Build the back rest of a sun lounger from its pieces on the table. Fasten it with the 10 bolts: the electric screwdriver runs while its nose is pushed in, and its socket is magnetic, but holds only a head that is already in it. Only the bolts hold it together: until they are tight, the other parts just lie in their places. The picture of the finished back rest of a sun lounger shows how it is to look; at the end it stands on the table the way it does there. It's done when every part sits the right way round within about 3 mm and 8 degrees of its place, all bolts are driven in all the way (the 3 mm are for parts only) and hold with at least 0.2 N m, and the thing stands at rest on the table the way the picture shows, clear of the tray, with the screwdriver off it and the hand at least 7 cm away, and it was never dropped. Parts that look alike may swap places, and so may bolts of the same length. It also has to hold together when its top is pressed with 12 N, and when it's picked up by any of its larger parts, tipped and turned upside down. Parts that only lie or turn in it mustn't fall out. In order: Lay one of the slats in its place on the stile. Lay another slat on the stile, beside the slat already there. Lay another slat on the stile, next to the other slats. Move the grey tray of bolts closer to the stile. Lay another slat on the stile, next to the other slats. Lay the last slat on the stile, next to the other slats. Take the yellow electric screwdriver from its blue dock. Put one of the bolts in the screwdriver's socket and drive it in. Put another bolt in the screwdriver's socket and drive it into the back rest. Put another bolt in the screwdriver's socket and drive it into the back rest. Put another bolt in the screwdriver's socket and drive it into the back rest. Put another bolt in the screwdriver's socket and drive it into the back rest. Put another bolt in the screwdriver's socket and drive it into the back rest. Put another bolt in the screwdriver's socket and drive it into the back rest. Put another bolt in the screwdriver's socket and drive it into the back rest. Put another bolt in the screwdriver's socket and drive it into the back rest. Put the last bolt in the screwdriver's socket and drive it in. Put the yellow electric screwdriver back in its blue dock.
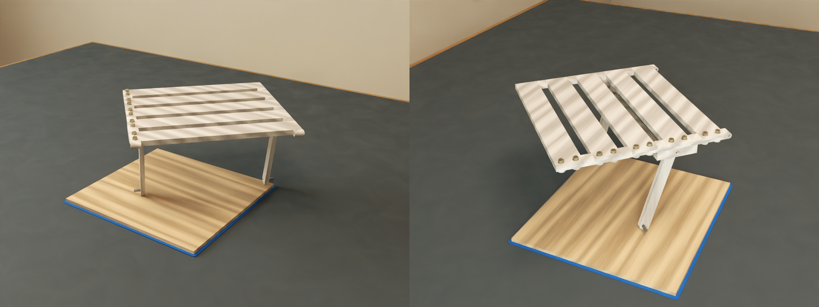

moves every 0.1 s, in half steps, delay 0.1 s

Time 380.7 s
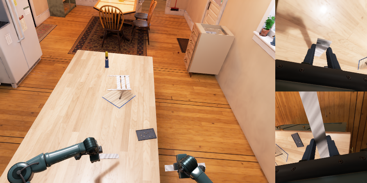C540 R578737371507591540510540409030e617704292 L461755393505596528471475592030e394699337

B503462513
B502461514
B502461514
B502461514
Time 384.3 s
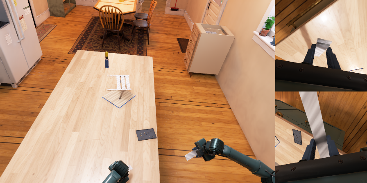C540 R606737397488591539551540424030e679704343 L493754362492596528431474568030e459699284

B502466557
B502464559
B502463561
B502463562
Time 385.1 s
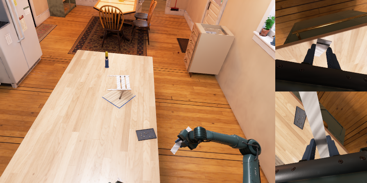C540 R582737410474591532575540447030e670704386 L489755336482596523411475538030e486699252

B503461566
B503461566
B502461564
B502461563
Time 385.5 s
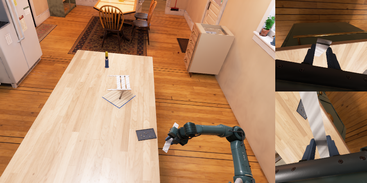C540 R567738414468591526584540464030e658704408 L491755322478596519405475520030e505699239

B502461563
B502463562
B502464560
B502465559
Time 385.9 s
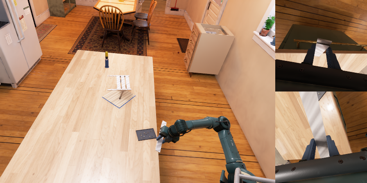C540 R553738414464591519590540480030e643704426 L496755310475596514403474501030e526699230

B502466556
B502467553
B501469551
B501470550
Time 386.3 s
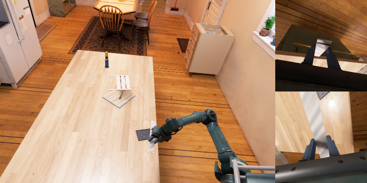C540 R541738412461591513592540496030e627704439 L502755300473596510405475485030e546699226

B501472546
B501474543
B501476540
B501478537
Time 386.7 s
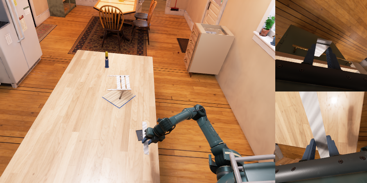C540 R530737408460591507591540510030e609704449 L509755292472596505408475470030e566699226

B501480532
B500482529
B500485526
B500488521
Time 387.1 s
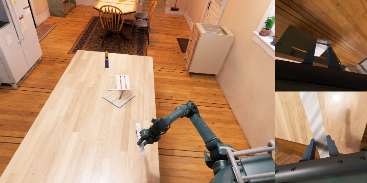C540 R524738406459591503590540518030e601704453 L513755288471596503411475463030e574699227

B500490517
B500492513
B500494509
hold
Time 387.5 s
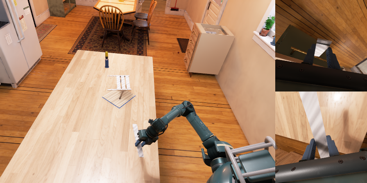C540 R521738404459591501589540522030e595704455 L516755285471596501413475458030e580699228

hold
hold
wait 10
B500499501
B499497501
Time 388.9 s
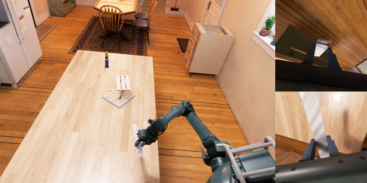C540 R521738404459591501589540522030e594704455 L516755285471596501413475458030e581699228

B499494502
B499492503
B498491504
B497489505
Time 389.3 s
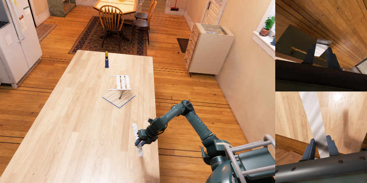C540 R521737405459591501589540523030e594704457 L517755287471596501413475458030e582699230

B497487506
B497484507
B497483508
B497481508
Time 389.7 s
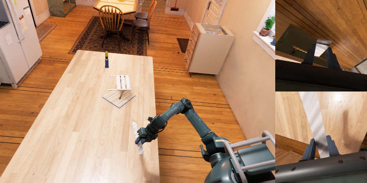C540 R522738409459591500588540525030e593704463 L520755291471596501414475456030e587699236

B496479509
B495477510
B495476510
B495475511
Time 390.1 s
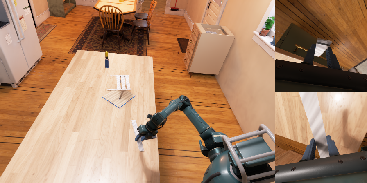C540 R522738414459591499588540527030e592704469 L523755296471596500415475454030e591699241

B495473512
B495471513
B494470513
B494469513
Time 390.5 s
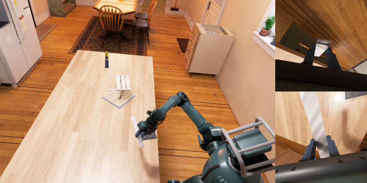C540 R522737421459591498587540530030e590704479 L527755303471596499417475451030e597699251

B494467514
B494466515
B493465515
B493465515
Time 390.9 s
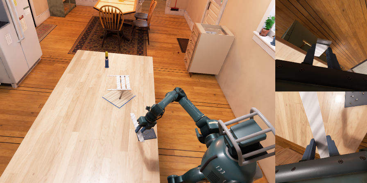C540 R521738430459591496585540534030e587704491 L532755312471596498419475447030e604699264

B493463516
B493463517
B493462517
B493461517
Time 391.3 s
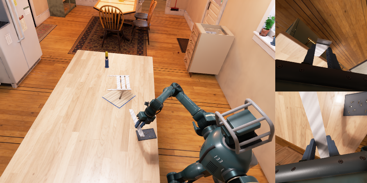C540 R521738440460591494584540538030e583704503 L537755323472596496422475443030e611699277

B493461517
B492461517
B492460517
B492459517
